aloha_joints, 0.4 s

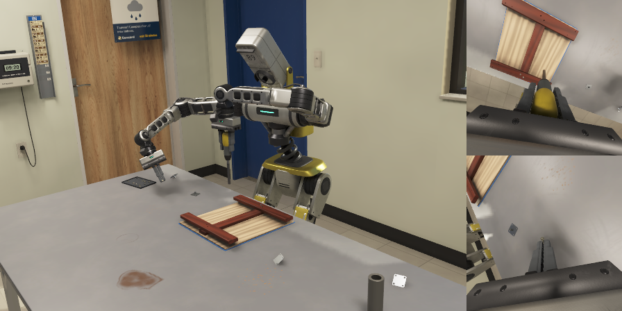R joints 75 77 -93 84 -58 71 -55, 408 -379 827, 0 54 -84, 78 -52 -33, 2. L joints 113 21 -93 96 -69 92 75, 406 34 1036, 0 0 -100, 0 -100 0, 34. Torso joints 364. Base. Camera 1685 1253 1529, -70 -65 -29, -67 74 -5
[1.966, 0.358, -1.630, 1.677, -1.199, 1.612, 1.317, 0.31, 1.302, 1.342, -1.619, 1.471, -1.004, 1.233, -0.963, 0.01, 0.364, 0.000, 0.000, 0.000]

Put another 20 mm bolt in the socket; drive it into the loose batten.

[1.960, 0.225, -1.626, 1.490, -1.204, 1.630, 1.268, 0.22, 1.206, 1.264, -1.555, 1.564, -0.813, 1.114, -1.108, 0.00, 0.364, 0.000, 0.000, 0.000]
